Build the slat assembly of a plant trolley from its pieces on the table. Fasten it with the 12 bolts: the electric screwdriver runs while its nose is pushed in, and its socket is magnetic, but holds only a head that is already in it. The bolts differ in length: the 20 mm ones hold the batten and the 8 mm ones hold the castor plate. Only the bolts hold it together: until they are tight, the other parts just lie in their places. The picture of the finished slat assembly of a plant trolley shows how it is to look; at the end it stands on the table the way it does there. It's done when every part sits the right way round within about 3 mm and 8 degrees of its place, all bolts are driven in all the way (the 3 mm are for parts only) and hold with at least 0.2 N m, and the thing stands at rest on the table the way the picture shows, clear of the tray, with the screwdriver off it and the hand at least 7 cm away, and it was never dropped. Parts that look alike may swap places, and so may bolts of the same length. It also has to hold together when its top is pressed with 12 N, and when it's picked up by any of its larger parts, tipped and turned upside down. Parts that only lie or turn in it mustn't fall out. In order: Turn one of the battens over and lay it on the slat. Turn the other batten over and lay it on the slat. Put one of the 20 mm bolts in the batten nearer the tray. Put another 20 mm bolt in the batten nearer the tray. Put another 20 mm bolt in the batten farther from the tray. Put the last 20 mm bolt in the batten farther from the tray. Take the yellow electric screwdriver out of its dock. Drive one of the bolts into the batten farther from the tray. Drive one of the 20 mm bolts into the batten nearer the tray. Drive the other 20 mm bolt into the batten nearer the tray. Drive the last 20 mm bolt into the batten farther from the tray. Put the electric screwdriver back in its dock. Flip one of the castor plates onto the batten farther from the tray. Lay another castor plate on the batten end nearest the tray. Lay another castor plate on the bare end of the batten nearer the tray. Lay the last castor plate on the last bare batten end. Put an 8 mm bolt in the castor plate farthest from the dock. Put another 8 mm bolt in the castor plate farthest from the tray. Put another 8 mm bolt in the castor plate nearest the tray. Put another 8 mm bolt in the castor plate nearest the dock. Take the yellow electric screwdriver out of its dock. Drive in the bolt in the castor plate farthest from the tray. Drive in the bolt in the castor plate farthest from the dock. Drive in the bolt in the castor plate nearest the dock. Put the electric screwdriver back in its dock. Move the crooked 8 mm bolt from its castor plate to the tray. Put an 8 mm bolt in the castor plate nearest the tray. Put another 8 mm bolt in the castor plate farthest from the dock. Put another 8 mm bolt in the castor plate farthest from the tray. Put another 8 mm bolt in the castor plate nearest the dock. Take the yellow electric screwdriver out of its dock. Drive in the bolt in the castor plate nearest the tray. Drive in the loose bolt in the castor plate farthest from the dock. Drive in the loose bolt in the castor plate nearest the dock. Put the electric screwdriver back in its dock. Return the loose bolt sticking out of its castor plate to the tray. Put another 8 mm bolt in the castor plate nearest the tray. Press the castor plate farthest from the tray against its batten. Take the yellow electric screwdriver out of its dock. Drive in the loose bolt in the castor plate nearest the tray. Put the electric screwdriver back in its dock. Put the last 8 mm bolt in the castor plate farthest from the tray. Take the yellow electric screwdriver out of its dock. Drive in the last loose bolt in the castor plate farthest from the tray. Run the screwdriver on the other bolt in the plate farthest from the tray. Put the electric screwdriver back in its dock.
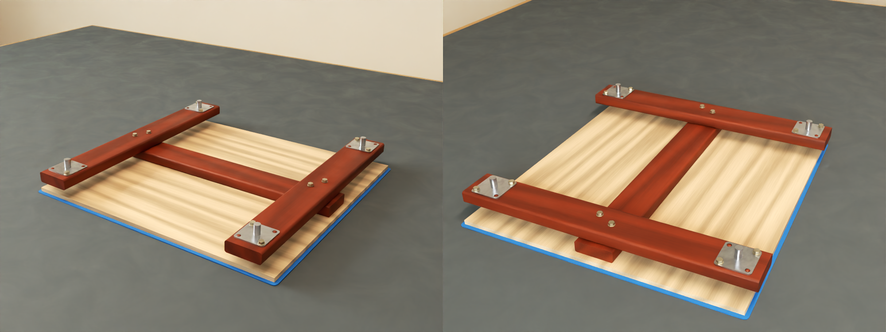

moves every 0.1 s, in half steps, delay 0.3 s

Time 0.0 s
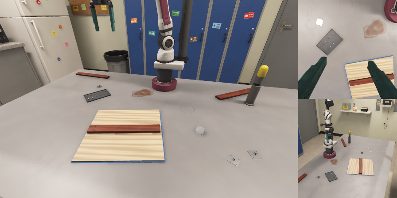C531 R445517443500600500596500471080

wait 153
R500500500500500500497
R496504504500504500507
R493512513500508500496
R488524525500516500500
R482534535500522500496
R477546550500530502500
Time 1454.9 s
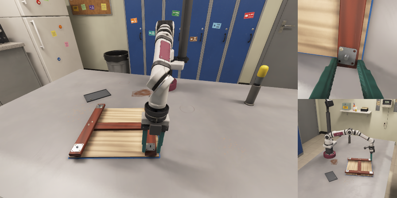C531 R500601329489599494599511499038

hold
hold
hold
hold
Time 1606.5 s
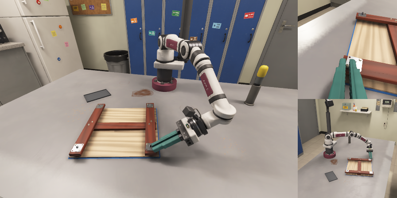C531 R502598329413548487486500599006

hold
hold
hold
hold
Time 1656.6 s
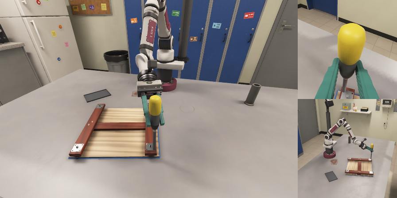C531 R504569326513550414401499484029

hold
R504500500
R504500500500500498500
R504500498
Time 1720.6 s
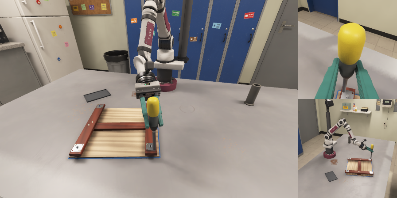C531 R503570326515549414401503484029

R502500500
R502496500500500502500
R500492502
R500484502
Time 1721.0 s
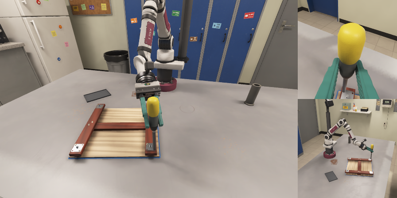C531 R503570326515549414401503484029

R498474504502500502500
R493476511
R483484517
R474494524
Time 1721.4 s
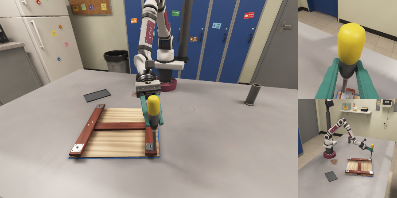C531 R503568326515549414401502484029

R472502526
R481510519
R491516509
R496520502
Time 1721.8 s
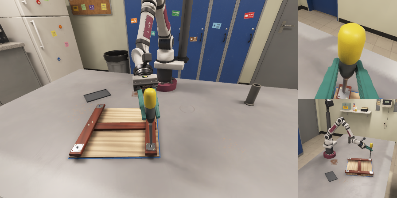C531 R499565331515550415401501484029

R498518500
R500512500
R500508502
R500510502
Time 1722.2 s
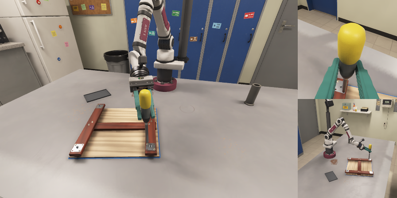C531 R497569332515550415401501484029

R498512502
hold
R498510500
hold
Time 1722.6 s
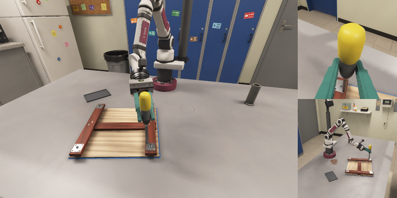C531 R497570333515549414401502484029

hold
hold
hold
hold
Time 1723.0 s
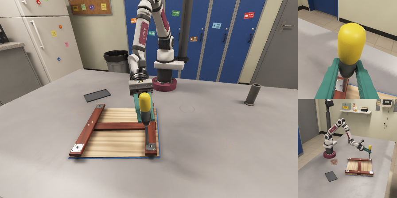C531 R497570333516549414401502483029

hold
hold
hold
hold
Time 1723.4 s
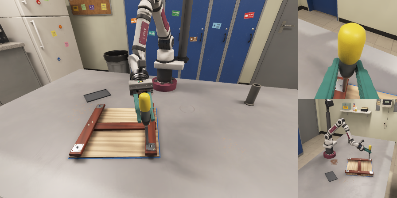C531 R497570333515549414401502484029

hold
hold
hold
hold
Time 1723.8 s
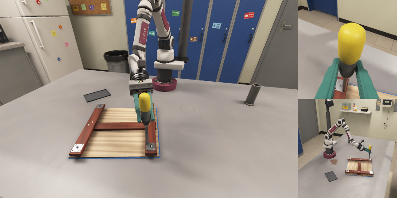C531 R497570333515549414401502484029

hold
hold
hold
hold
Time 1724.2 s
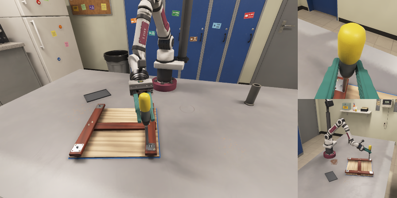C531 R497570333515549414401502484029

hold
hold
hold
hold
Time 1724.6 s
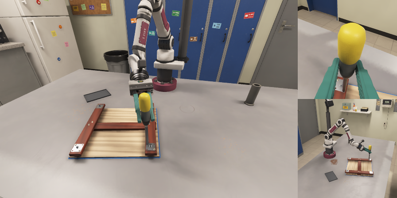C531 R497570333515549414401502484029

hold
hold
hold
hold
